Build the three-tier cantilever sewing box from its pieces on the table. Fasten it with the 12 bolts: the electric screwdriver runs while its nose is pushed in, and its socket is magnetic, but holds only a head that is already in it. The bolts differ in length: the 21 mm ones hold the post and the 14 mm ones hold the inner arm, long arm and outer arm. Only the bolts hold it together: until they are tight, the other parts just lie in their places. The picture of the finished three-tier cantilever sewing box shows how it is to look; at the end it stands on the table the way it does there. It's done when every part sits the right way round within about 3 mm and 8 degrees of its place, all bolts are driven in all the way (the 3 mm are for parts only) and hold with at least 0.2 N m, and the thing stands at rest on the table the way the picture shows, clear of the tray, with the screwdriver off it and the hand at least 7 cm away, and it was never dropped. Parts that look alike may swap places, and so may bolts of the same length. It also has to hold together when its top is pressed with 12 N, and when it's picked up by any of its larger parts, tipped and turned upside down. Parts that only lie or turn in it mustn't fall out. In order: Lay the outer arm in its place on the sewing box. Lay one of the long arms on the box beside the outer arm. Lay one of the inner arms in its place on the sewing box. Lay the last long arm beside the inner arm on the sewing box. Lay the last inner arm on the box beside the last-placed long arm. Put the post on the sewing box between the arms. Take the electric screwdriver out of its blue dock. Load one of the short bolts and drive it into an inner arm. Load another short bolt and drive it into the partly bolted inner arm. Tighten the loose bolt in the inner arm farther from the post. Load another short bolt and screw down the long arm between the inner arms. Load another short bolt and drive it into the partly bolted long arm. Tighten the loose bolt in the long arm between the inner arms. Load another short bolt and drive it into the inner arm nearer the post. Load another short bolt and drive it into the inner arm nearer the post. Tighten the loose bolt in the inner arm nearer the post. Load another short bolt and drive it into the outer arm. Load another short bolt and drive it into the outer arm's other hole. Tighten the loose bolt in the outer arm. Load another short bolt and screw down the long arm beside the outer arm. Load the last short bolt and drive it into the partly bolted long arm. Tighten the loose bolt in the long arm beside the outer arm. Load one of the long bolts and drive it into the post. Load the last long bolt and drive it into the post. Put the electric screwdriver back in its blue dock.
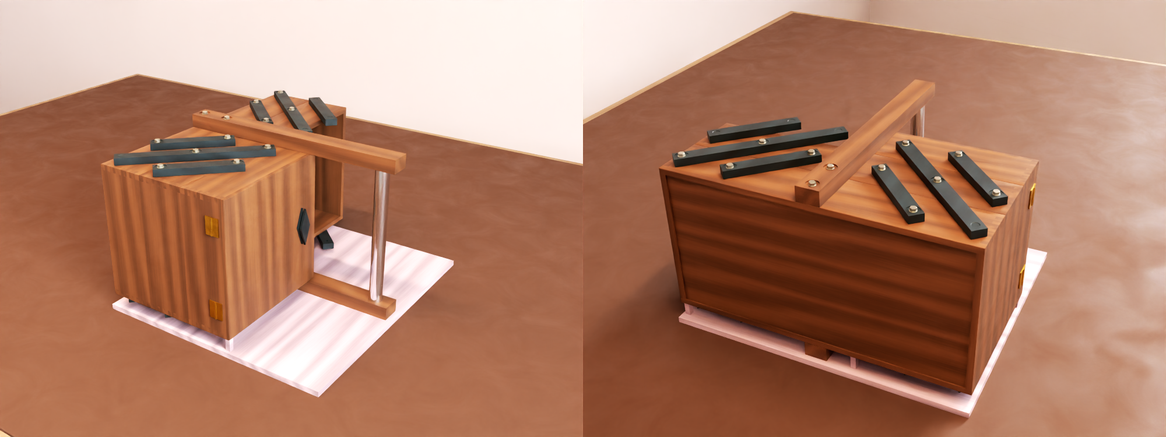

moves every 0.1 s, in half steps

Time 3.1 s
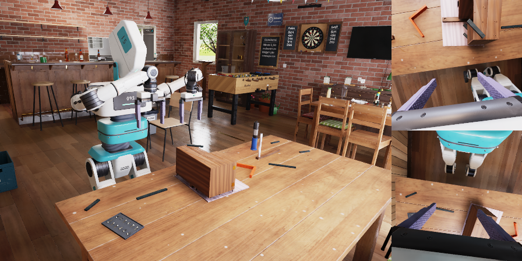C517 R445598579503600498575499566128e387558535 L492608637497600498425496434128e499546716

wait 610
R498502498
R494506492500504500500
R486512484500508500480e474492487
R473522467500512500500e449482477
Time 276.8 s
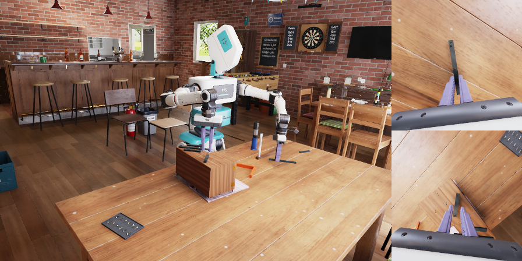C517 R513619551500600504402499520023e464569603 L632665633494600493483492402013e639578711

L488452492485466526500
L484458488483458532500
L482462488483454538500
L482464488485454542500
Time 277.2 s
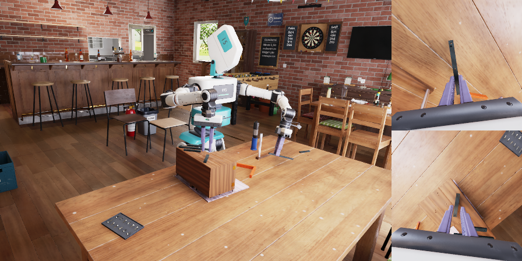C517 R513619551500600505402499520023e464569603 L630655631475594476518480404013e645578721

R504498502500498500500 L482462488489456544500
R512496508502496498503 L480462487491458544500
R525490523506492492500 L480460487493458546500
R539484537510488488507 L480458487495460548500
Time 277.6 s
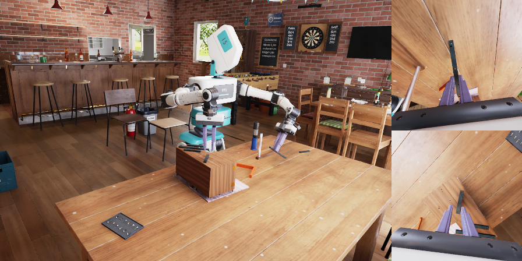C517 R517618554504600508401502516030e464569603 L627648629456580459554487417013e649582731

R557478552512482482500 L482458488497462550500
R570476562515476476503 L482458490499466552500
R576474564515474474500 L484458492501468554500
R576474564515474472500 L486456492503470554500
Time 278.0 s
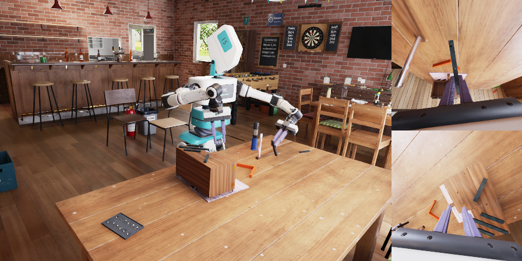C517 R532613567518596520402518499033e466569602 L623639628441559445574513434013e650588738

R578472566515476472500e510500496 L486456490505474556500
R578470566515476470503 L484456492506478558500
R578468566513476468500 L484456492506480558500
R578470566511476468500 L486456492508482558500
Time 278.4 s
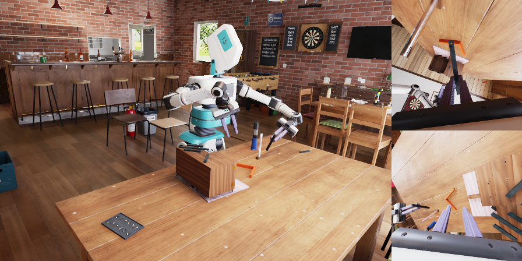C517 R549607581533588533410540485036e468570602 L618631626430534437571548448013e648595741

R578468568511476468500 L486454492508486560500
R576466570511478468500 L484454494508490562500
R574466568509480466500 L486454494510494562500
R574468566507480464500 L488452496510498560500
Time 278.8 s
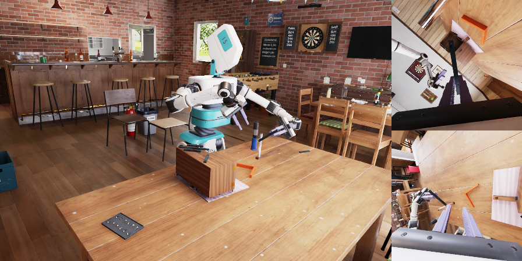C517 R566600596547576546426562474036e472573601 L613621625425505433543579457013e645602741

R574470564507482464500 L490454496510502560500
R576470564505482464500 L492456496510504562500e484530488
R572470562505484466500e522520499 L490454496508508562500
R570474562505486466500 L492454498508512560500
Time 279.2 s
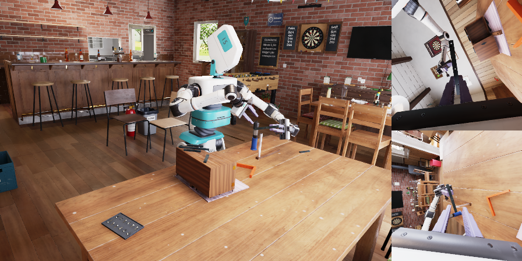C517 R583593610558560555448579469036e477578601 L609610625427475436500593463013e641609738

R564482558503488472500 L492458498509514554500
R559496552503492480500 L494464498507514548500
R549506543502496488500 L496474498503510536500
R535516533500498494500 L498484498501506522500
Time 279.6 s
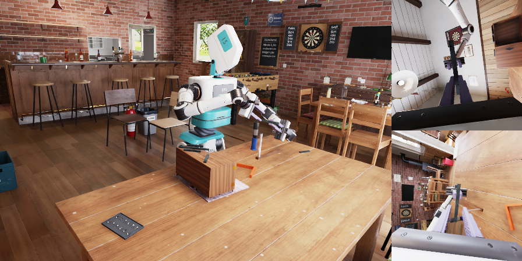C517 R595593621562551559461586467036e483583601 L607602625433455441468589468013e637614734

R523516523 L498492500502504510500
R514512514 L498496500
R506506506 L498500500500500500500
R502502502
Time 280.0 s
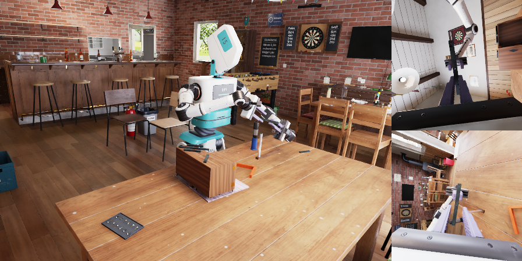C517 R598595624562551559461586467036e485584601 L607601625434453442465588469013e636614734

L500500500
hold
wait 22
R502502502
R506506506
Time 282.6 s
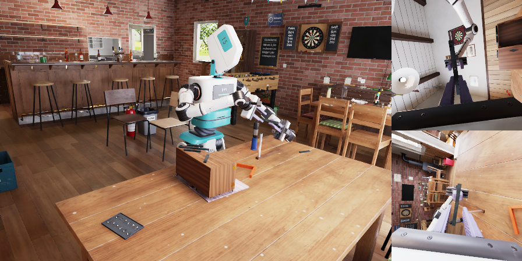C517 R598596624562551559461586467036e485584601 L607601625434453442465588469013e636614734

R514512514
R523518523
R527520527
R523518523498502500500
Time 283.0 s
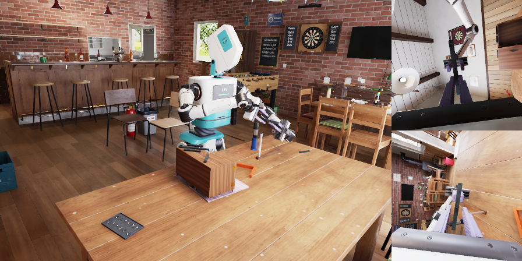C517 R603599629562551559461586467036e488586601 L607601625434453442465588469013e636614734

R518514516498502500494
R512510510500500500500
R506506504500500500477
R502502502
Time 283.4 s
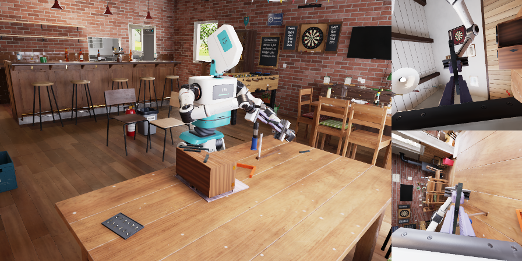C517 R605601631562552559461586466014e490587602 L607602625434453442465588469013e636614734

hold
hold
R500500500500500500493
R500500500500500500493
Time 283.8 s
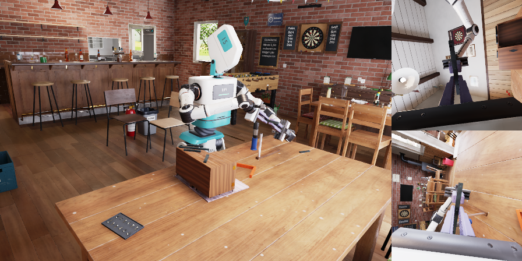C517 R605601631563552558461586466013e490587602 L607601625434453442465588469013e636614734

R500500500500500500493
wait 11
Re504508502
hold
hold
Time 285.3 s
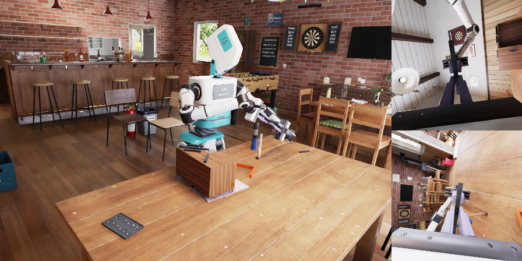C517 R605601631563552558461586466013e490588602 L607601625434453442465588469013e636614734

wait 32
L500500500500500500514
L500500500500500500513
hold
hold
hold
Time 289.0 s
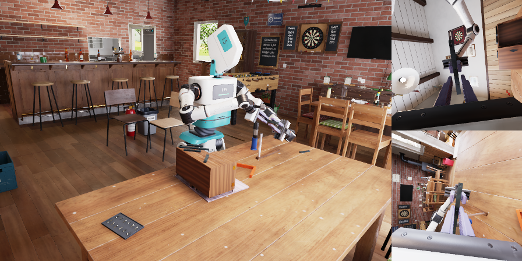C517 R605601631563552558461586466013e490588602 L607601625434453442465588469026e636614734

hold
L500500500500500500510
hold
hold
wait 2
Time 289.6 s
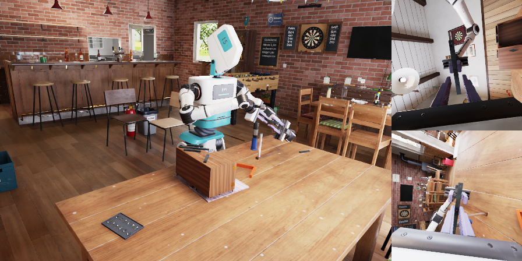C517 R605601631563552558461586466013e490588602 L607601625434453442465588469036e636614734

hold
L504504504
L512510512
L525520523
R496500498 L539530533
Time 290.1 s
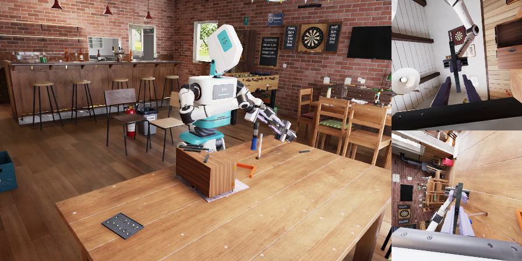C517 R605601631563552558461586466013e490588602 L610604628434453442465588469036e636614735

R488504488500502506500 L547536539500496494504
R475508473500504512500 L549538539500490484500
R459512457498508518500 L547536537503484474500
R444518442497512526500 L543534533503478462500
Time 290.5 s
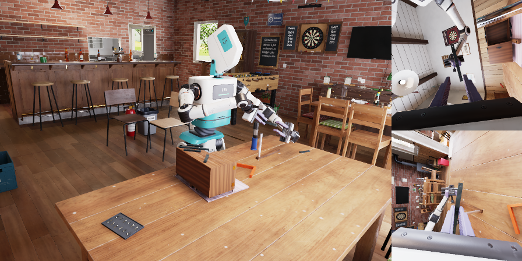C517 R600603625560557556453582467013e487585601 L621612636433461436477592468040e639613743

R432522432497514532500 L541530531503474450500
R424520424497514534500 L541530529503474444500
R422520422495516534500 L541532529504476442500
R422522422493518534500 L539532531506480440500
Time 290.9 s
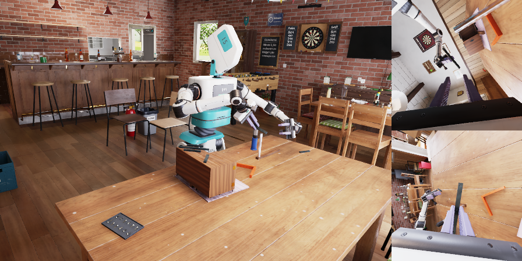C517 R584607609551572548431567472013e480579600 L631620642437490423522593470040e645606759

R424522424493520534500 L539532533506482440500
R424522424493520532500 L541532533508486438500
R424522424491520532500 L543532533510490438500e513444548
R422520424489520532500 L545530533510494438500
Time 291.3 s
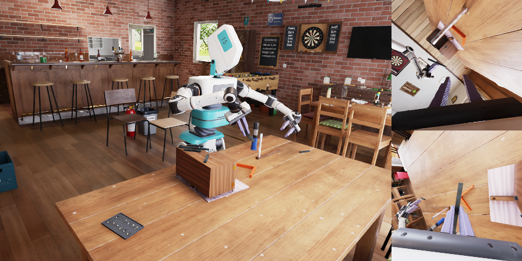C517 R566611593538585537414547481013e475574600 L642627649449522417564574480040e648595773

R422520424489522530500 L545530535512498438500
R422520422489522528500 L547528535514502438500
R422518420487524528500 L547528535516504438500
R422518420487524528500 L545528535518508440500
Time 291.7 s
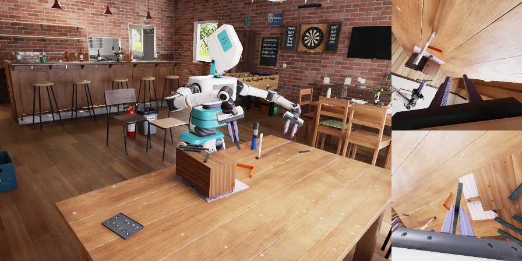C517 R549615576524594524404527494013e472571601 L654633658466550420591538485040e649585779

R422516420485524528500 L545530539520510442500
R422518418485524526500 L547530541524512443500
R424520420483524524500 L547528541526516443500
R430524430483522522500 L547526539527518445500
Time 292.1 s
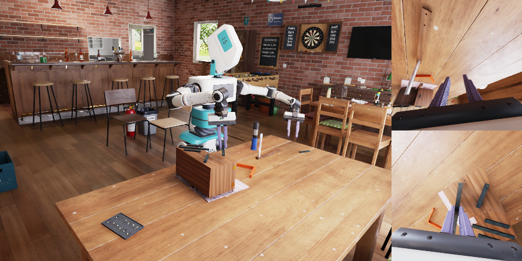C517 R532619558509599511401508510013e472569601 L666638666486573433598499478040e649580782

R443526444486518518500 L547526541529520447500
R461528461490512512500 L547524543531522449500
R479526477494506508500 L549524543535522451500
R492520492 L547524543539524455500
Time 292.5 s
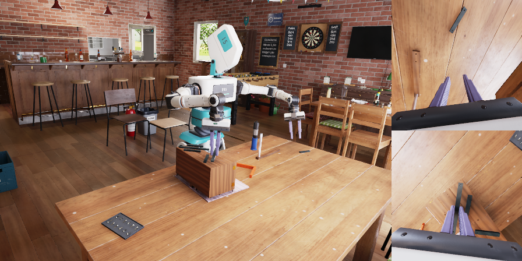C517 R522624549500600503402500520013e471570601 L677642676508588453586470459040e650577779

R498514498 L547522545541526457500e509488472
L549522547541526459500
L547522545543526463500
R502500500 L545520543547526467500
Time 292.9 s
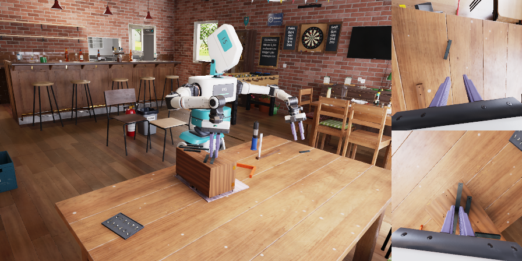C517 R522626549500600503402499520013e471570601 L687645685529593477564464433040e652576773

L545518543551526469500
L545516545553526471500
L543516543549524475500
L537522537545520481500
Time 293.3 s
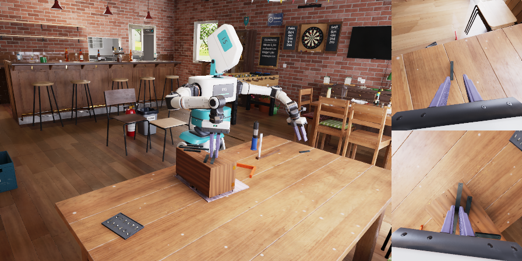C517 R522626549500600503402499520013e471570601 L696649693547588504543482411040e653577763

L527530529536514487500
L518534518522508491500
L510530510512504494500
L504524506
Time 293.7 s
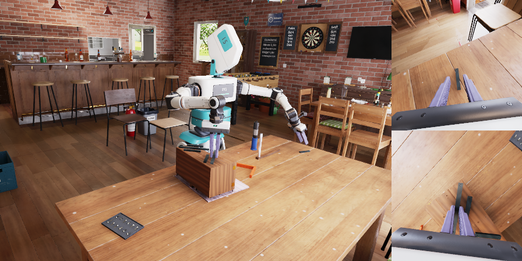C517 R522626549500600503402499520013e471570601 L700655697554582518535497406040e653579757

L500516502
hold
R500500500500502500500
L500500498
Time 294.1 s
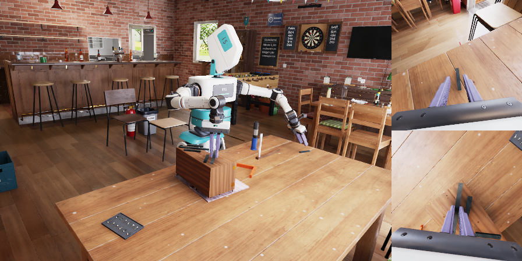C517 R522626549500600503402499520013e471570601 L700657698554582518535497406040e653580757

hold
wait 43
R500502500
R500506500
R502512500
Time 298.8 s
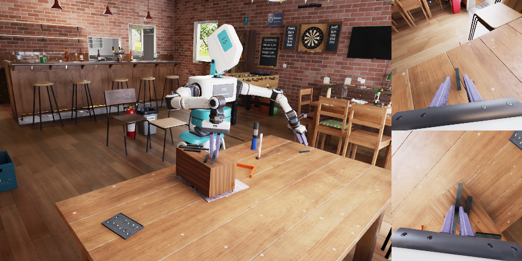C517 R522627549500600503402499521013e471570601 L701657697554582518535497406040e653580757

R502514500502500500500
R500514502
R500512502
R500508500
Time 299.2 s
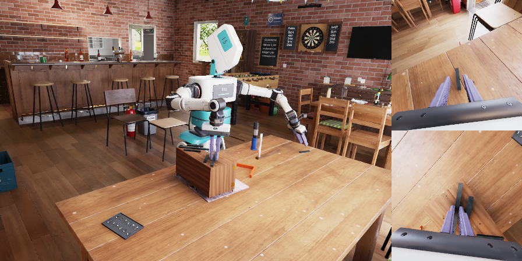C517 R522629549500600504402499520013e471571601 L701657697554582518535497406040e653580757

hold
R500504500
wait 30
R500504500500500500514
R500504500500500500506
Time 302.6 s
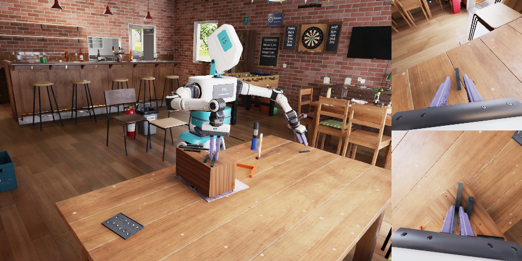C517 R522630549500600503402499520013e471572601 L701657697554582518535497406040e653580757

hold
hold
hold
hold
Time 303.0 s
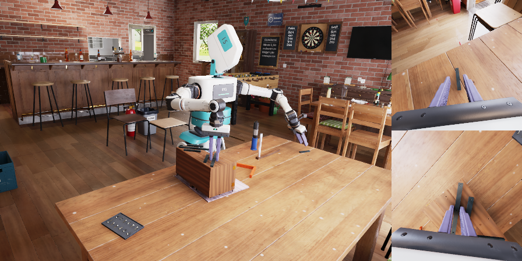C517 R522630549500600504402499521019e471572601 L701657697554582518535497406040e653580757

R500500500500500500503
hold
R500498500
R500492500
R500484500
R500468500
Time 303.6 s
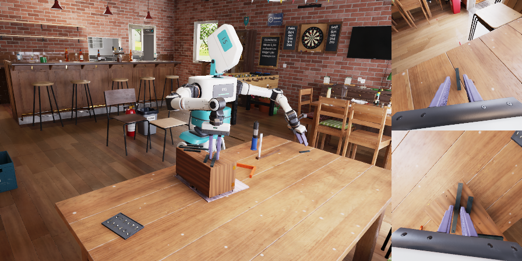C517 R522628549500600504402499521022e471571601 L701657697554582518535497406040e653580757

R500454502
R500458502
R500470502
R500484500
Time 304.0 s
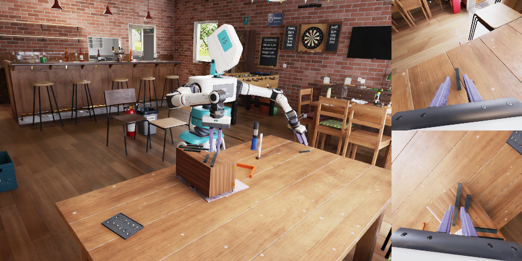C517 R522619549500600503402499520022e472568601 L701657697554582518535497406040e653580757

hold
hold
R500500500
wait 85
L498504500
L498512498500502500500
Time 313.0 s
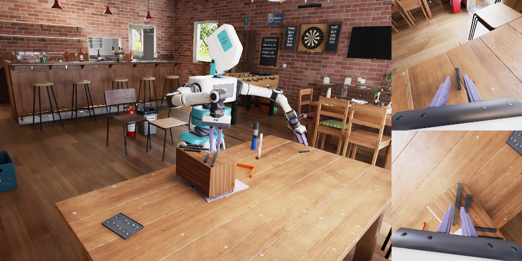C517 R522619549500600504402499521022e472568601 L700658697554582518535497406040e653580757

L496526498
L496538498
L496544496500502500500
L496542496
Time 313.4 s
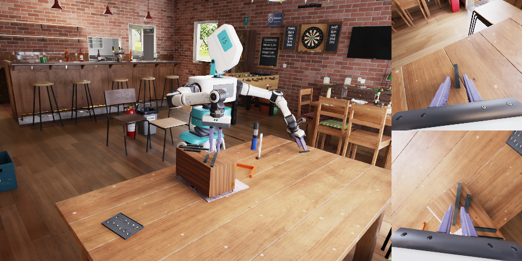C517 R522619549500600504402499521022e472568601 L700666697554582517534497406040e653583755

L496534498
L498524500500500500487
L500514500
L500508498500500500470
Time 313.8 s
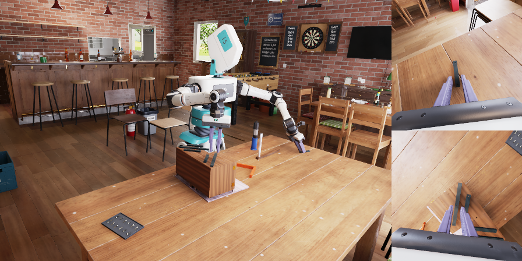C517 R522619549500600504402499521022e472568601 L699671696554582517534498406017e652586753

hold
L500502500500500500493
L500502500500500502493
L500502500500500502494
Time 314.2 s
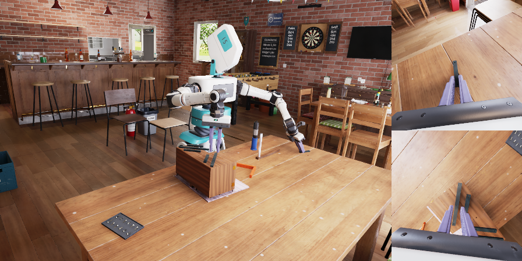C517 R522619549500600504402499521022e472568601 L699671696554583517534498406013e652586753

hold
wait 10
Le498512506
hold
hold
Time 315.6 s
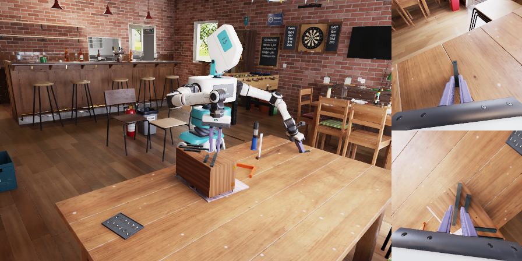C517 R522619549500600504402499521022e472568601 L699671696554583517534498406013e652587754

hold
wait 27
R502500504502500498500 L500498500
R508496514506502494500 L500490500
R513494530512508488500 L498476498
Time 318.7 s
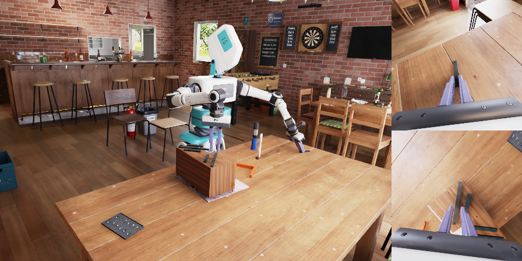C517 R523619551502600506402501521022e472568601 L699670696553583517534498406013e652587754

R519494551518514482500 L492462496498502500500
R526492569525518477500 L482454488496502502500
R534486583533522471500 L469450475494502506500
R538484591539524467500 L451454459492504510500
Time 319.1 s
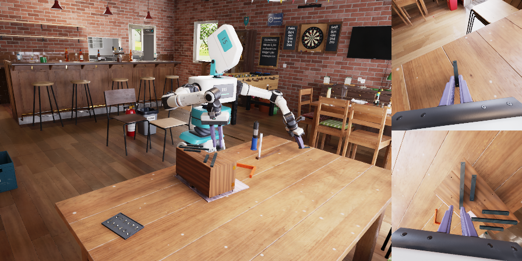C517 R529617565520596522407512535022e464571603 L695661693552584514532495405013e653583756

R539482595541522467500 L435460448490504512500
R539480595543522469500 L426466442488504514500
R538478593545522471500 L424468440486506516500
R538478593547520471500 L424470442486506516500
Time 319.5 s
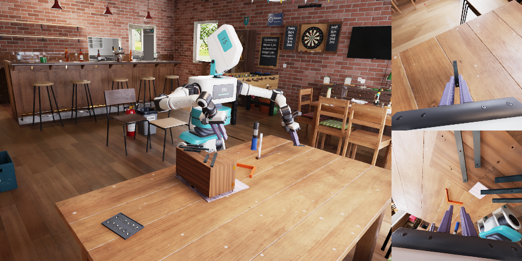C517 R537613586546578543418518555022e453575607 L680653681544590504529490405013e653581753

R537476595549518471500 L424470442486506514500
R536474593549516473500 L424468440486506514500
R536474589549514475500 L422468440488506514500
R532476581547512477500 L422470440488506514500
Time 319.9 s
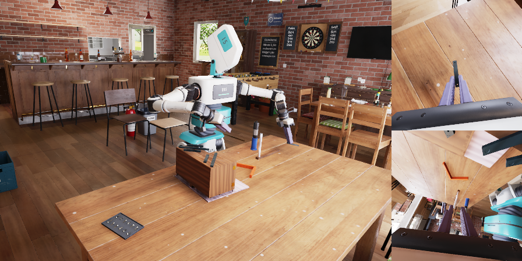C517 R545608607564549559429510570022e444577612 L663646668535594492526483405013e653580747

R528478571543510479500 L424470440486506516500
R521484555532508485500 L424468440486506516500
R513490536520504491500 L424466442486506514500
R508494518512502494500 L421466444486506514500
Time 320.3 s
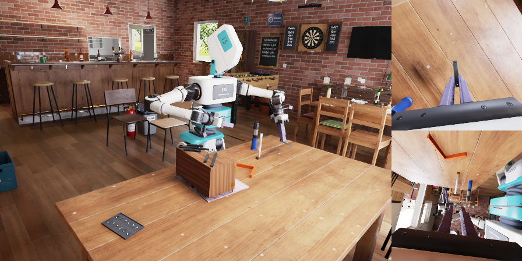C517 R550604619572527564434500575022e439577616 L646639655524595481525475406013e651580738

R504498508 L422466442486506514500
L422466440486506514500
L422468440486506516500
L422468440484508516500e487494462
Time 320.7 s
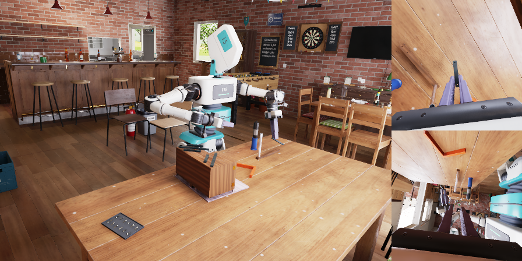C517 R550604620573524564434499575022e439578616 L629631642513595470523468408013e648579729

Re500500500 L424466442484506514500
L423466444486506514500
L424464442486506514500
L424468442486506514500
